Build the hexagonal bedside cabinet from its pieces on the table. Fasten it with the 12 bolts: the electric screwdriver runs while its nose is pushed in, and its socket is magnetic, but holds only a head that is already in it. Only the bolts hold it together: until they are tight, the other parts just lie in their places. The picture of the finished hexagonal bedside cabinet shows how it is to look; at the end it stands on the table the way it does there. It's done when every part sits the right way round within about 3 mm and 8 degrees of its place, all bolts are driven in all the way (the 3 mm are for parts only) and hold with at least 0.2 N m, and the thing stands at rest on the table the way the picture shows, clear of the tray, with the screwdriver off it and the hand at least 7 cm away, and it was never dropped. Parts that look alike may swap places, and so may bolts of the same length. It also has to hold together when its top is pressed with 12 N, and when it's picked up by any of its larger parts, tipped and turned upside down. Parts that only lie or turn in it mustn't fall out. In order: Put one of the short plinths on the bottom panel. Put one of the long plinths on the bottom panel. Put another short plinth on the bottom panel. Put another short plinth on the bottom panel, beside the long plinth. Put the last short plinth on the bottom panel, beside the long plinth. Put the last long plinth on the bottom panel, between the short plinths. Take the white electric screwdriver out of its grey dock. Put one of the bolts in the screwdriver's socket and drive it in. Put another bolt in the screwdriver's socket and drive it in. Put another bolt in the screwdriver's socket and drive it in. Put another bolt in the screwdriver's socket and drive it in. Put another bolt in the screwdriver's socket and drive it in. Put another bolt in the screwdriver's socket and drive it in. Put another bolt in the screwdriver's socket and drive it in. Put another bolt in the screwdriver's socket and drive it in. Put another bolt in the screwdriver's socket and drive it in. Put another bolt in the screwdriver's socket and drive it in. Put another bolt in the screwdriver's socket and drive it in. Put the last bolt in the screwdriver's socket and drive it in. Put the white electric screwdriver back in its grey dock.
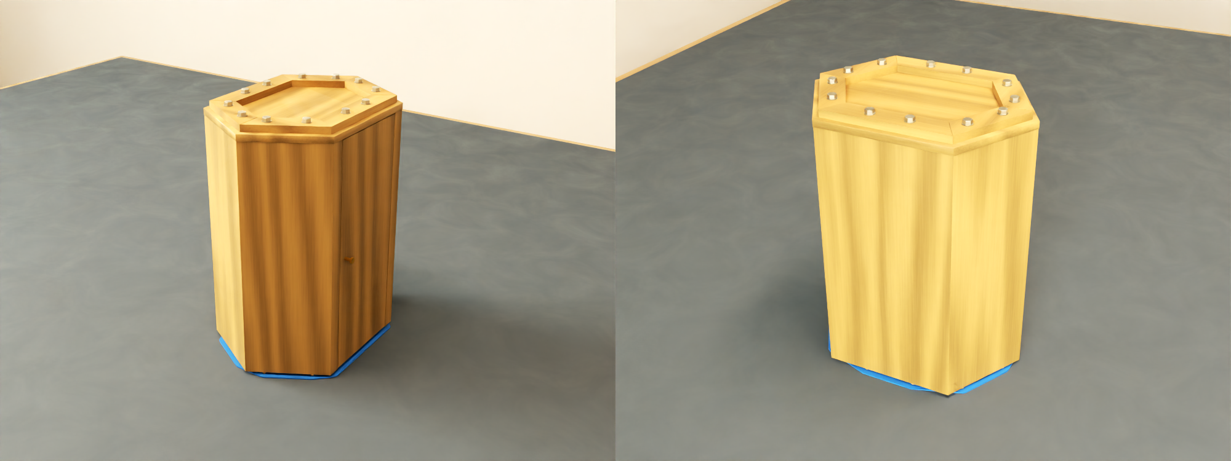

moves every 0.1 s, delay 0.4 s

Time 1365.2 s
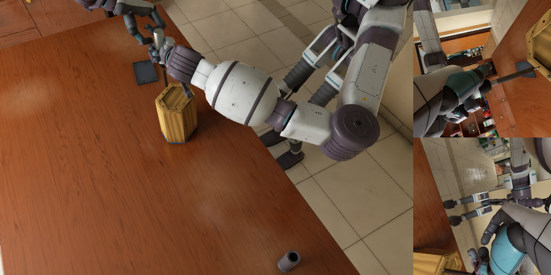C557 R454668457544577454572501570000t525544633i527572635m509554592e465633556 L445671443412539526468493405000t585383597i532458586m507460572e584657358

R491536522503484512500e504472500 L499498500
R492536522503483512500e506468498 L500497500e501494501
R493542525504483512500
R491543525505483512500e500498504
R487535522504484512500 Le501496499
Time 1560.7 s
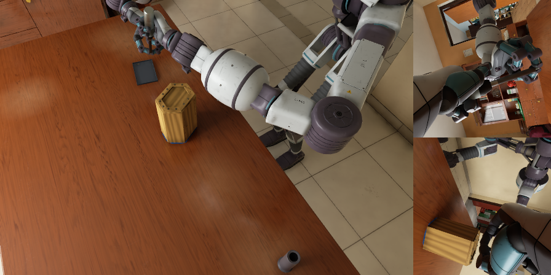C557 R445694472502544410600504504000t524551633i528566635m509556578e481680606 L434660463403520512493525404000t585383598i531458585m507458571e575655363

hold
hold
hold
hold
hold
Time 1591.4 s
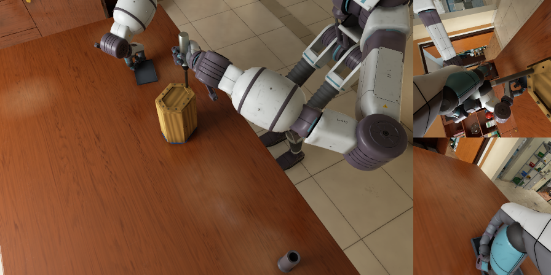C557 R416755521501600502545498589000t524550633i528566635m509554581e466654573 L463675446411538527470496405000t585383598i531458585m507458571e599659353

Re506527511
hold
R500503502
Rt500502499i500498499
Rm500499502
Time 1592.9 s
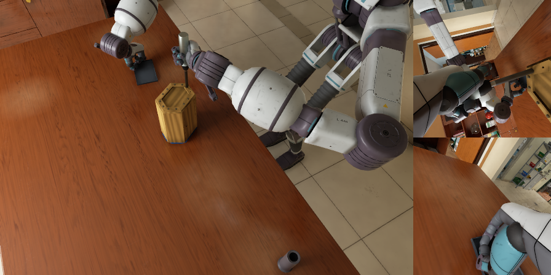C557 R415755521501600502545498589000t524550633i528565634m509555583e467661575 L463675446411538527470496405000t585383598i531458585m507458571e599659353

R500498500e499492500 L508500495504500508500
R501495500 L513498492508501512500
R501490500e498485501 L517497488510500515500
R503487499e498481501 L520498486511500518500e539545503
R503484497e498478500 L521498487511500518500e538543505
R505486496 L520499488511500517500e534545510
R504489497500501500500 L516500489509500514500
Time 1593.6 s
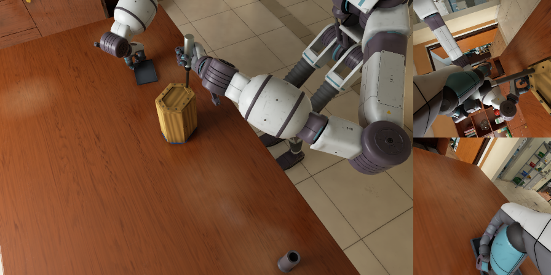C557 R416753521501600502545498589000t524550633i528566635m509555583e467659575 L467673444408526529469500405000t585383598i531458585m507458571e605665352

R503492498 L511499493506500510500
R502495500 L506497497503500505500
R501498500 L503494498
L502492498
L502493499500500500500
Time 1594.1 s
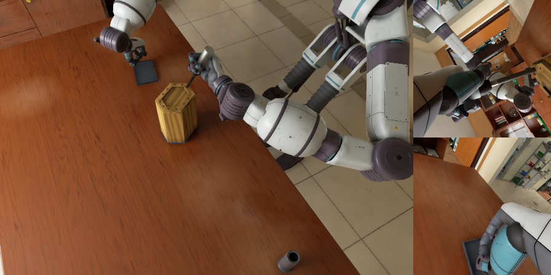C557 R417746520500600502546498589000t524550633i528566635m509555583e466651576 L476670438405496531469508405000t585383598i531458585m507458571e622685355

L501494500
L501497500
hold
hold
hold
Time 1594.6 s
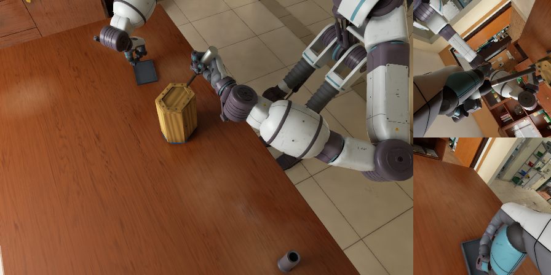C557 R418746520501600502546498589000t524550633i528566635m509555583e466650576 L477667437405492531469508405000t585383598i531458585m507458571e624688356

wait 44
R500498500499500500500 L500498500
R500495501497502499500 L499494501499500499500
R501491501495504499500 L496490504498501498500
R502487501492507498500 L490486509497502496500
R503482500490510497500 L482484516496502494500
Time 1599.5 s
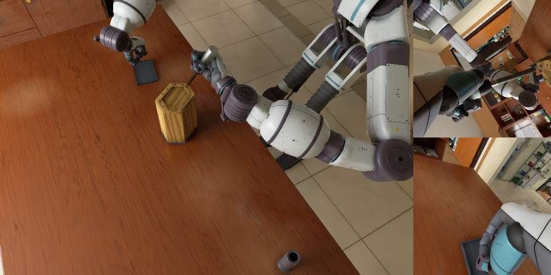C557 R418746520501600501546499589000t524550633i528566635m509555583e466650577 L478667437405492531469508405000t585383598i531458585m507458571e624688356

R503479500487512495500 L475482523495502493500
R504477498486513495500 L469483529494503492500
R505477497485513495500 L465485533494504491500
R507477495485513495500 L461487534493504490500
R509479494485513495500 L460489535493504490500e441456511
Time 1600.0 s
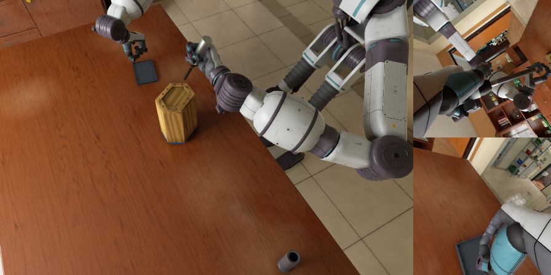C557 R419739519503599489556507583000t524550633i528566635m509555583e467649583 L472661441406498533467506406000t585383598i531458585m507458571e617682355

R510480492486513495500e508497526 L460492535493504490500
R511481492486513495500 L461496535493503490500
R512480491485513495500 L462497533493503490500
R513481492485513495500 L463497531493503491500
R514483491485513495500 L467501527494503492500
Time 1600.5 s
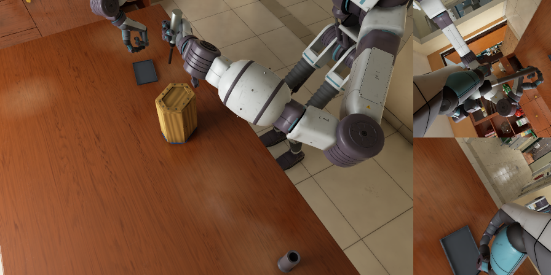C557 R423728515506593464574520564000t524550633i528566635m509555583e471648596 L453656459409515539461501408000t585383598i531458585m507458571e590664357

R514483490485513495500 L474505523495502493500
R514484489484513495500 L482508516496501495500e477486518
R514484489484513495500 L488508511497501497500
R514484488485513495500 L494507506498501498500
R515487487485513495500 L498507503499500498500
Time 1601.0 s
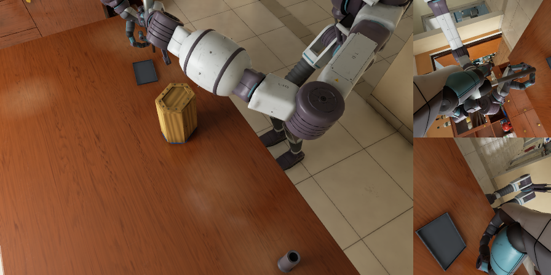C557 R429718510501581442588527539000t524550633i528566635m509555583e476648609 L434656475415532542455497411000t585383598i531458585m507458571e563649369

R515487486485513495500 L499503501
R515487487485513495500t501503499i501497499
R515487486484513496500m500500498
R515488485484513496500i501496498m500501497
R514489484485513495500t500504498
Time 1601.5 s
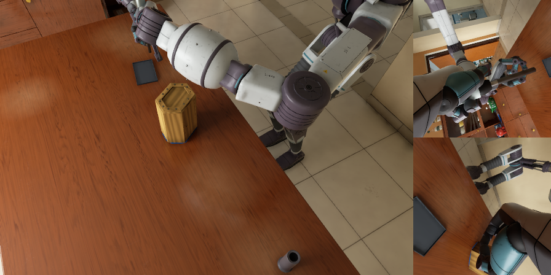C557 R436709502490563423597525508000t524550633i528566635m509555583e484651625 L430661479417537542453496412000t585383598i531458585m507458571e555647376

R513490483485513495500m500500498
R514491482485513496500
R515491481484513496500t501503499i500498499
R514491480484513496500m500500502
R512492479485513496500m500500503e508509507
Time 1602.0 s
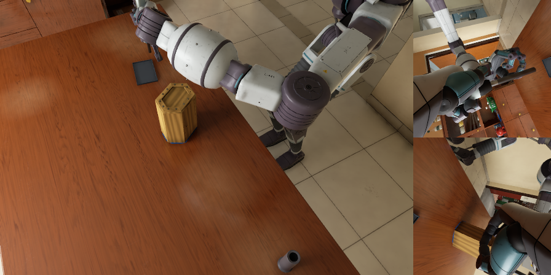C557 R442702494477545414597516482000t524550633i528565635m509556580e490653633 L430661479417537542453496412000t585383598i531458585m507458571e555647376

R509494478485512496500
R505496478486512496500
R502500480488510497500m500500501
R500500483491508498500
R499501488494506499500
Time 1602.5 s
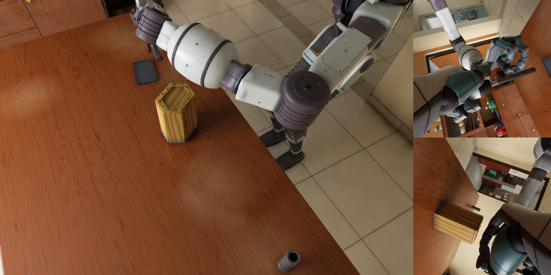C557 R447697484459526413591502458000t524550633i528565635m509555582e496658639 L430660479417537542453496412000t585383598i531458585m507458571e555647376

R498501492496503499500
R499501496498501500500
hold
R500500500
hold
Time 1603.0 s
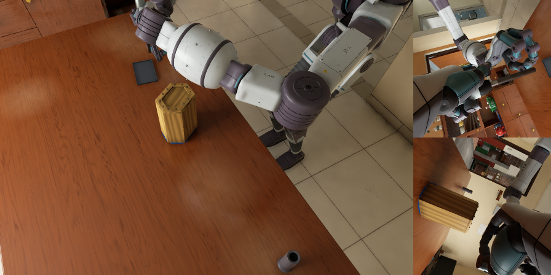C557 R447696476447515416583490446000t524550633i528565635m509555583e496666637 L430661479417537542453496412000t585383598i531458585m507458571e555646376

hold
hold
hold
R500500500
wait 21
R499500499500503500500
R498500497500506500500
R497499495500509500500
R496498494500511500500
R496498494500511500500
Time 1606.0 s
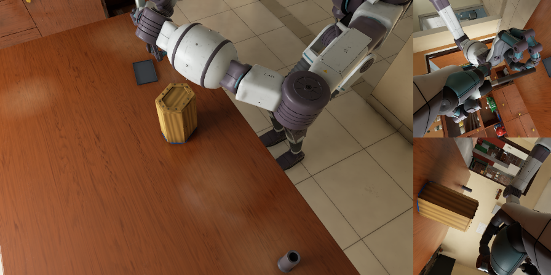C557 R446696475446514417582489445000t524550633i528565635m509555583e496668636 L430661479417537542453496412000t585383598i531458585m507458571e555646376

R497498495500510500500
R498497497500507500500
R500497499
R501497499
hold
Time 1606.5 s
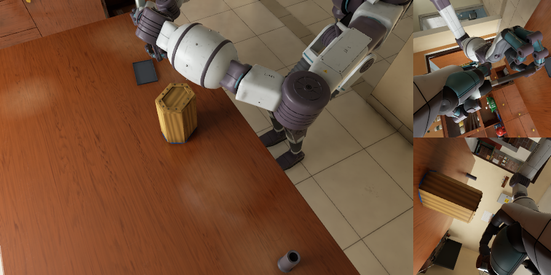C557 R444695473433514428572489431000t524550633i528565635m509555583e497672636 L430661479417537542453496412000t585383598i531458585m507458571e555646376

R500499499
R500499499
R500498499
hold
R500499499
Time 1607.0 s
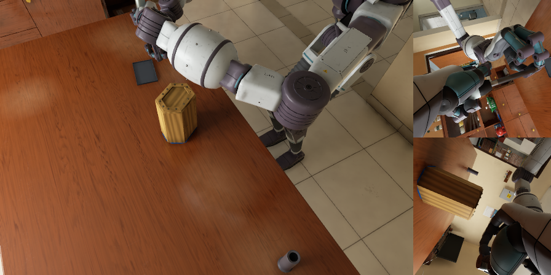C557 R444694472431514429570489429000t524550633i528565635m509555583e497672636 L430661479417537542453496412000t585383598i531458585m507458571e555646376

hold
hold
hold
hold
hold
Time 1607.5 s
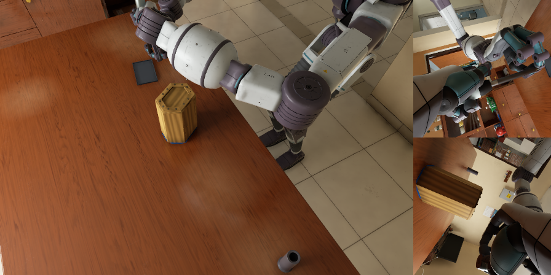C557 R444694472431514429570489429000t524550633i528565635m509555583e497672635 L430661479417537542453496412000t585383598i531458585m507458571e555646376

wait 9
R501500501
R501499501
hold
hold
R499500499
hold
R501499499
hold
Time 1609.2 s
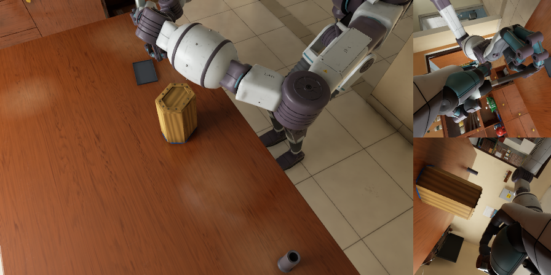C557 R444694472431514429570489429000t524550633i528565635m509555583e497672636 L430661479417537542453496412000t585383598i531458585m507458571e555646376

R502499501
R500500501500501500500
R499500501500502500500
R499500500500503500500
R499500499500504500500
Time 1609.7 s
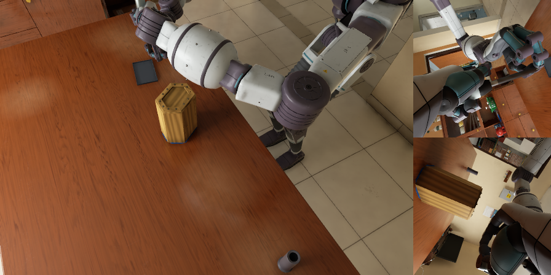C557 R444693471431514429570489429000t524550633i528565635m509555583e496672635 L430661479417537542453496412000t585383598i531458585m507458571e555646376

R501501498500505500500
R502500498500505500500
R502500499
R501499501
R500500501500498501500
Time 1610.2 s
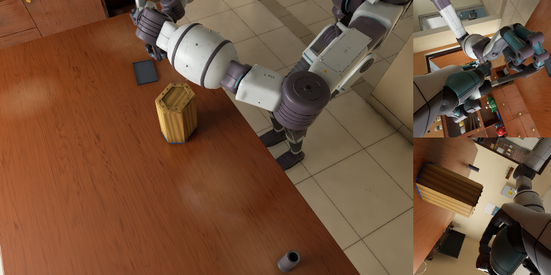C557 R443693472427514433566489426000t524550633i528565635m509555583e497673635 L430661479417537542453496412000t585383598i531458585m507458571e555647376

R499500502500495501500
R497500501500493500500
R497500500500491500500
R499500499500491500500t501503498i501497498
R500500500500492500500t501504498m500500498
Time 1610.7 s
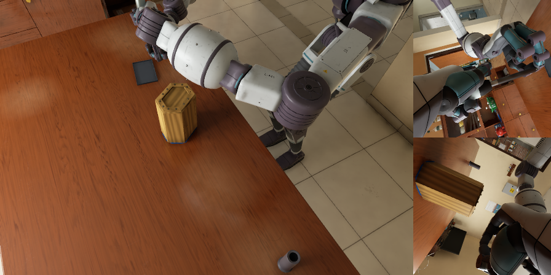C557 R444693472426514434565490425000t524550633i528565635m509555583e498675635 L430661479417537542453496412000t585383598i531458585m507458571e555646376

R500499500500494499500i500496498m500500497
R500499501500496499500
R500499501500498500500t500502499i500498499
Rm500500501
R500501500m500500502
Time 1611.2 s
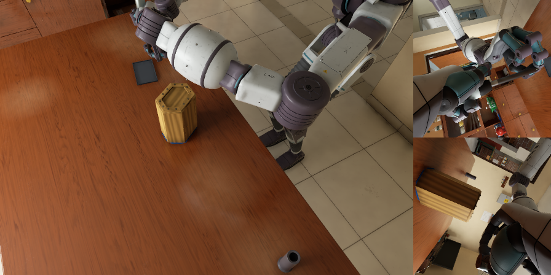C557 R444693471436513424575489435000t525550633i528565635m509555582e496670635 L430661479417537542453496412000t585383598i531458585m507458571e555647376

Rm500500502
R500501500m500500502
R500501500
hold
R500501500
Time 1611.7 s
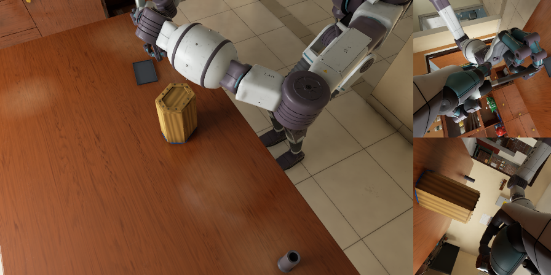C557 R444693472438514423577489437000t524550633i528565635m509555581e495669635 L430661479417537542453496412000t585383598i531458585m507458571e555646376

hold
hold
Rt501503498i501497498
Rt501504498i501496498m500500498
Rm500500497
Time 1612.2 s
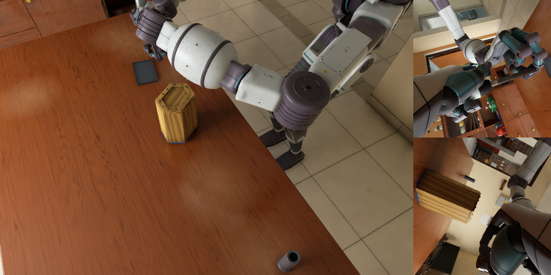C557 R444694472438514423577489437000t524550633i528565635m509555583e495669635 L430661479417537542453496412000t585383598i531458585m507458571e556647376

hold
Rm500500498
hold
Rm500501499
hold
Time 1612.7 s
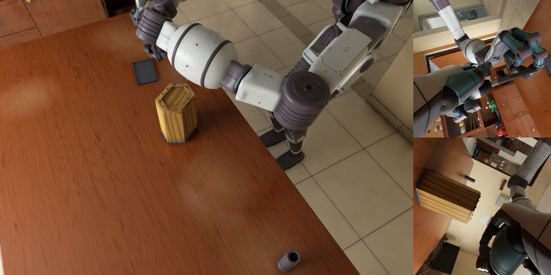C557 R444694472438514423577489437000t524550633i528565635m509555581e495669635 L430661479417537542453496412000t585383598i531458585m507458571e556647376

hold
Rt500502499i500498499
Rt500499500i500501500m500499500
hold
Rt500499500i500501500
R500500500t500498500i500501500
Rt500498500i500502500
Rt500495500i499507500m500500502
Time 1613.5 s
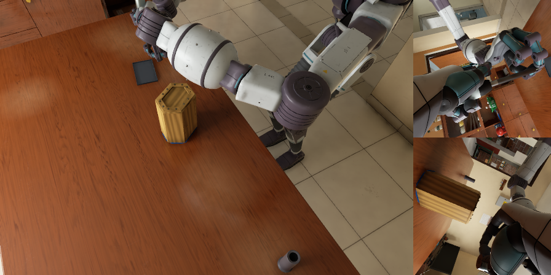C557 R444694472438514423577489437000t524550633i528566635m509556579e495669635 L430661479417537542453496412000t585383598i531458585m507458571e556647376

Rm500499507
Rm500500507
Rt500498500m500500508
Rm499500507
hold
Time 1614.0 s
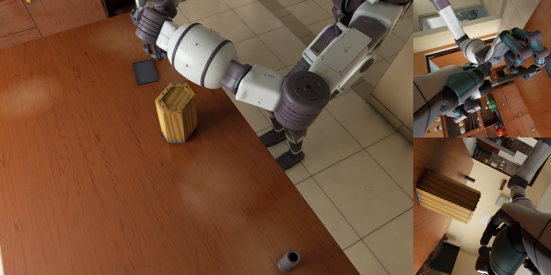C557 R444694472438514423577489437000t524546633i528571635m509555580e495669635 L430661479417537542453496412000t585383598i531458585m507458571e555646376

R501500501m500500503
R502499502 L500498500
R504499505 L501495500
R506498507500501499500 L502493499
R509498509499504498500 L504492497
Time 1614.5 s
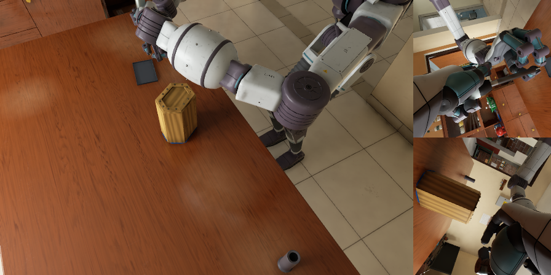C557 R444694472438514423577489437000t524543633i527574635m508554591e495669635 L430661479417537542453496412000t585383598i531458585m507458571e555646376

R510496509498507497500 L508491493500499499500
R510496508498510495500 L514492486500498499500
R509493506498513493500 L520493479499498500500
R509492504499516491500 L526497473499497500500
R508491503500516490500 L531499468500496499500
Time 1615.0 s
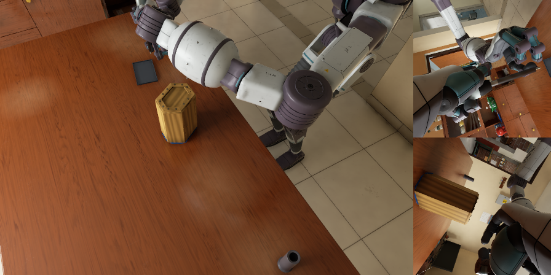C557 R446694475436515425574487434000t524543633i527574635m509554592e498669638 L431658478417537542454496412000t585383598i531458585m507458571e556645375

R507489501502516489500e502512497 L534502465500496499500
R505487499504515487500 L535504463500496499500
R503486497506514486500 L534507463500496499500
R501484495508512486500 L533508465500496499500e545502479
R500484494510510486500 L531511468500497499500
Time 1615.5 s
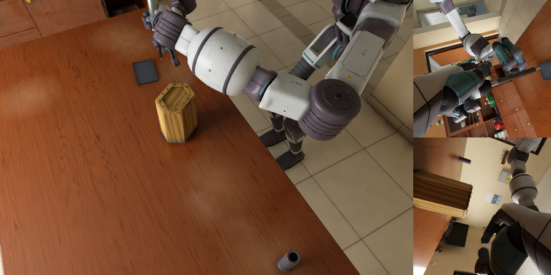C557 R450690478422525442553477419001t524543633i527574635m509554592e504676641 L443656466415537537459496409000t585383598i531458585m507458571e569643365

R498485493511507486500 L529513471500497499500
R496487493513505485500 L523516476500497499500
R495487492514504485500 L517516482
R495489492514502487500 L511515489499498499500
R494491493513501488500 L506512493
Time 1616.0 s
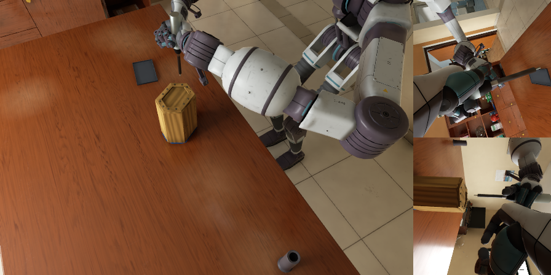C557 R451684477421550465529479407001t524543633i527574635m509554592e496672635 L460661448412537531466496406000t585383598i531458585m507458571e592645354

R495493495510500491500 L503509496
R497495496507500494500 L501507498500500499500
R498498498505500496500 L500503500
hold
hold
